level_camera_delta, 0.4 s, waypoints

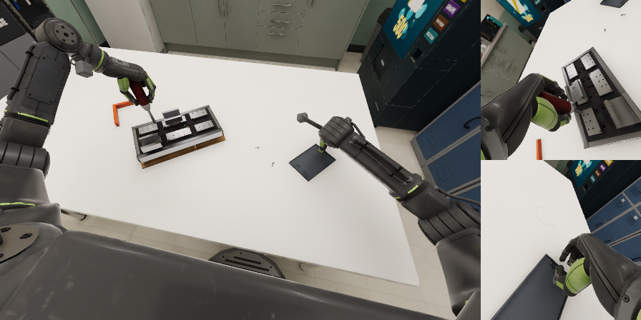R 308 532 419, 4 100 5, 65 -6 75, 1, tips 18 35 106, 19 58 108, 6 43 74, -10 41 66, -21 39 60. L -317 383 503, -3 100 1, -84 -2 -54, 25, tips 15 -22 124, 24 -62 125, 6 -63 125, -10 -43 56, -22 -42 51. Base. Head 12 56. Camera 557, 0 83 56, 100 0 0

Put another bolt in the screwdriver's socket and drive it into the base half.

R500500500500500500499t500500500i500499500m500501500r500500500l500500500 L500506500500500500486t501472491i498513495m500513495r500500500l501501501 B500500500
